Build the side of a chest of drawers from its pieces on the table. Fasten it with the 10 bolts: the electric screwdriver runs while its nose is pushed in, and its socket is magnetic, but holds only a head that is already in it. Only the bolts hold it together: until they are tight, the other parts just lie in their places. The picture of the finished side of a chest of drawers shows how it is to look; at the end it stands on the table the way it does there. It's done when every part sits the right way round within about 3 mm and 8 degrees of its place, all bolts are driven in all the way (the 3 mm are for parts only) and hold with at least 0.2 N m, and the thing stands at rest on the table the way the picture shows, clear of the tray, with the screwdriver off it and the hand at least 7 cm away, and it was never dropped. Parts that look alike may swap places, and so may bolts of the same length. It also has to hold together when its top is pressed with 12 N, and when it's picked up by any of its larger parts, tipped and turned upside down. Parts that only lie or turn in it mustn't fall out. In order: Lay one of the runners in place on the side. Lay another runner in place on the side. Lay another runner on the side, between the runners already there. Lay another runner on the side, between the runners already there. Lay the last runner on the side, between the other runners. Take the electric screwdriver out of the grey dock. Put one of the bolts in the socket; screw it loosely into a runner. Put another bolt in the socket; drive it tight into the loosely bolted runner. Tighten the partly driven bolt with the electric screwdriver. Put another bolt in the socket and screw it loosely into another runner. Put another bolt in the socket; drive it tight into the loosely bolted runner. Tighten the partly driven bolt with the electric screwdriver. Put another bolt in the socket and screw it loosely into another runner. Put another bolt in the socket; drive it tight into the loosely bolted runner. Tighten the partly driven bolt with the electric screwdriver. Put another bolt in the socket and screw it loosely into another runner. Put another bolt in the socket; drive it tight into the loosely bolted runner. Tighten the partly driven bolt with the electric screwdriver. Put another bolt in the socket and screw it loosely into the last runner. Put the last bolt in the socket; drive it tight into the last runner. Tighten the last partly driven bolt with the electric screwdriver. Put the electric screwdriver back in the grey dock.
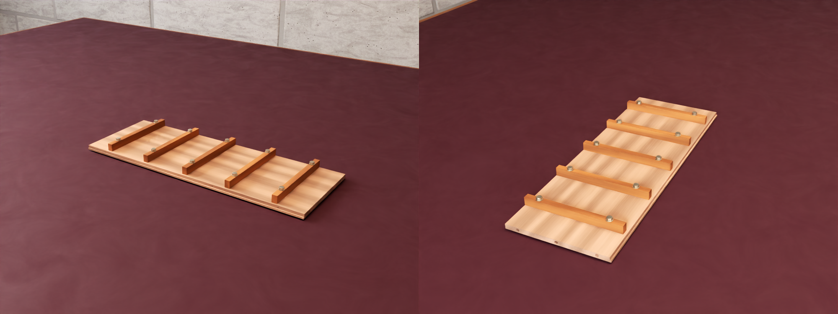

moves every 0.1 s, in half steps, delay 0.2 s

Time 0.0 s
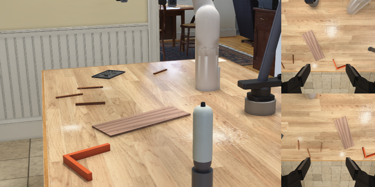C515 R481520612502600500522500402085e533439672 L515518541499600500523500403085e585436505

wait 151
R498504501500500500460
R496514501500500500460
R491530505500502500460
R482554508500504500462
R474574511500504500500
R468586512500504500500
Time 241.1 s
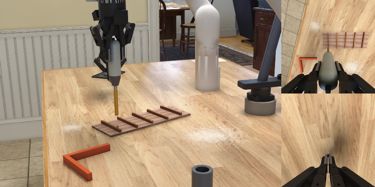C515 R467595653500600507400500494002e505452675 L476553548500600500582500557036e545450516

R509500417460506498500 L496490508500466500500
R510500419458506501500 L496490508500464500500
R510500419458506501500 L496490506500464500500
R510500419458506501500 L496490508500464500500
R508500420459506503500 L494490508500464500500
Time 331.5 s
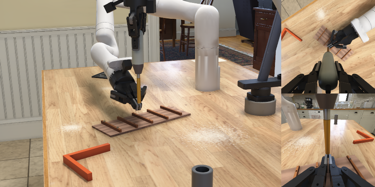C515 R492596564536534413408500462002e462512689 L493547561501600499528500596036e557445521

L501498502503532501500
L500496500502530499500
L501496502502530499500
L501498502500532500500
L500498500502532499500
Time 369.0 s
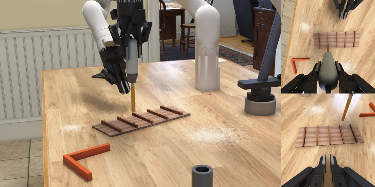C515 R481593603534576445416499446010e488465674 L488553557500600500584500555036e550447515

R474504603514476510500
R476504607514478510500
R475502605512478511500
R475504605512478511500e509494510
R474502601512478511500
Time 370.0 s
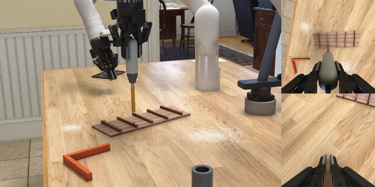C515 R467594659533592477443500418010e494461684 L488553557500600500584500555036e550447515

R476502600509478514500
R476504600509480514500
R474504601507480515500e520506561
R472504602507478515500e528514586
R473504604507478515500e532518593
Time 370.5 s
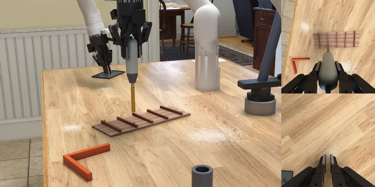C515 R461595684525596488459499409010e498461693 L488553557500600500584500555036e551447515

R474504603505480515500e537522593
R476504602505480515500e541526594
R474504601503480516500e545534595
R473508597503482516500e543544595
R476516594502486512500e539556595
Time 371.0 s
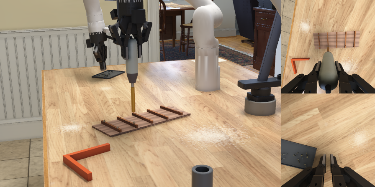C515 R453596714512599497480500402010e507466718 L488553557500600500584500555036e551447515

R479522578501490508500e529562583
R485524564501494504500e518558563
R489524544
R492518526501500502500
R496510514
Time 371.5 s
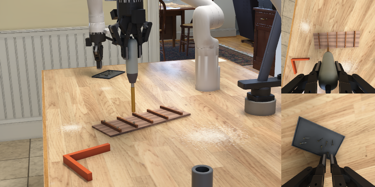C515 R447599736502600499491499400010e515481741 L488553557500600500584500555036e551447515

hold
R500500500
hold
R500500500
hold
hold
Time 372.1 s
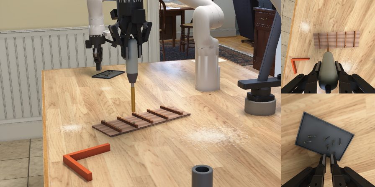C515 R446602741502600499492499400010e515484743 L488553557500600500584500555036e550447515

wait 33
R502500499501500504500e513500508
R504502501501500510500
R509506501502500518500e549494522
R508504499502502525500
R511504501503502528500e566480516
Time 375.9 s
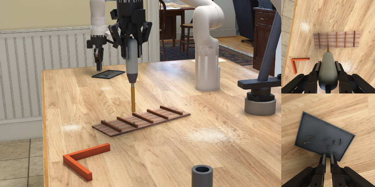C515 R446603741498600500492500400010e518484744 L488553557500600500584500555036e550447515

R513504500504502530500e569484518
R515508499503502528500e564492517
R510508497502500525500
R503508497501500515500
R502510499500500506500
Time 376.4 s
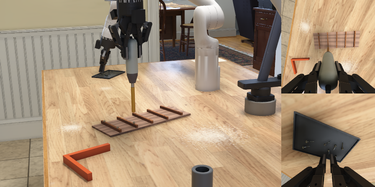C515 R449605741472596503490500400010e534481749 L488553557500600500584500555036e550447515

R500510500
R502510499
R500506500
R500506500
R501504502500500500495
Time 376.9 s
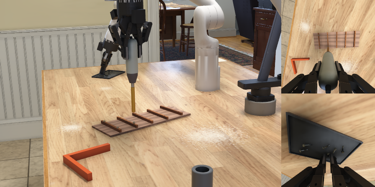C515 R450607741467594503490500400010e536480749 L488553557500600500584500555036e550447515

R501504502500500500495
R501504502500500500495
hold
hold
hold
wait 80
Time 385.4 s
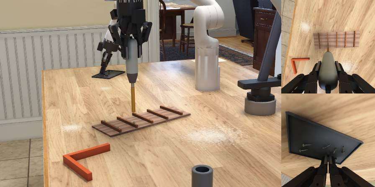C515 R450607741467594503490500400002e536480750 L488553557500600500584500555036e550447515

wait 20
R500500500
R500488500
R502470499499500498500
R501446497
R503440484499502492500
R506454460498504482500
R509474438495506472500
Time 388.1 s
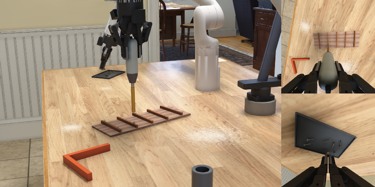C515 R450601740468595503490500400002e539478748 L488553557500600500584500555036e550447515

R511492425495508466500
R513498418495508464500
R514502413494508462500
R515502415494508462500
R516504413492508463500
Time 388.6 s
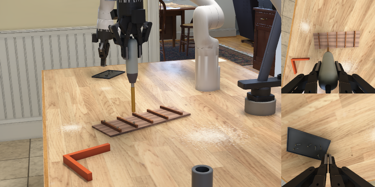C515 R453594723495600500483500401002e526473740 L488553557500600499584500555036e550447515

R517504415491508461500
R515502415491508461500
R514500413492508463500
R517502417490508463500
R517504415490508461500 L500498500500498500500
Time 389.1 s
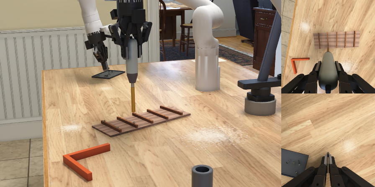C515 R457594700528596493476500403002e504479731 L488553557500600500584500555036e551447515

R517504417490510461500 L501496502500494500500
R517502415488508464500e431568470 L499496504500490500500
R517502417488508464500 L499492509500480500500
R517502410487510466500 L499492511500472500500
R516502407488514470500 L501490515500468500500
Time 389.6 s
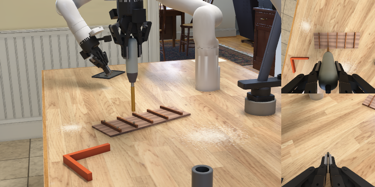C515 R462594678557580481468500405002e485493722 L488553557500600500580500560036e551447516

R517500402490518476500 L499490515500466500500
R517502398492522482500 L499490515500464500500
R517500396494524487500 L498490513500464500500
R516500394492526490500 L498488513500464500500
R514498393492528490500 L498490513500464500500
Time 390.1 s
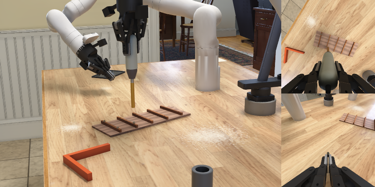C515 R466594652568564464454500411002e474506715 L488551561501600500557500582036e551447519

R512500395491528490500 L499490515500464500500
R515500392491528490500 L497490516498464501500
R515502392491528492500 L499488515498466501500
R515500390491528492500 L500492513500466500500
R515500392489528493500 L498490513501464502500
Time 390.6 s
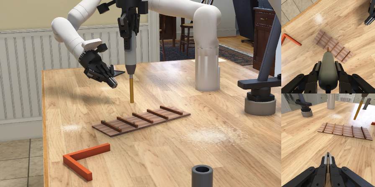C515 R471594623563554445434501425002e472509712 L487548564501600500526500596036e552447523

R516500394489526493500 L498488513501464502500
R519504397490524495500 L499488515500466500500
R524504400492522496500 L498490513500466500500
R530508412495516497500 L498494513500470500500
R537510425 L499496511500476500500
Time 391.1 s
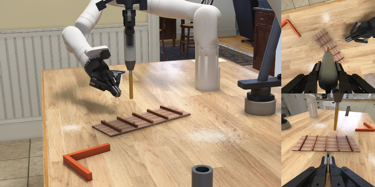C515 R475595595552545428419500441002e468514709 L487546568500600500493500600036e552448527

R533508441498504501500 L498498507500482500500
R527502453 L499502504500488500500
R518500471 L501504502500492500500
R513500481 L500504500
hold
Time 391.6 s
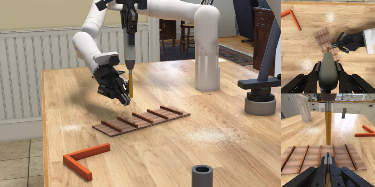C515 R483596578549543424416500446002e464517701 L487546570500600500475500597036e552448529

R504500499
hold
hold
hold
hold
hold
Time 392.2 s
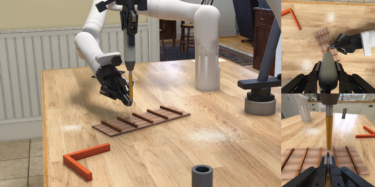C515 R485596576549543424416500446002e464518700 L487547570501600500474500597036e552448530

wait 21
L499498503
L496498508
L495500512
L497500511
L499500509
R500498500 L497500505
L499502503
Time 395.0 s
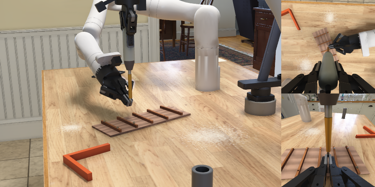C515 R485596576549543424416500446002e464518700 L487547571501600500474500597036e551449531

hold
L500500500
L500500500
hold
hold
hold
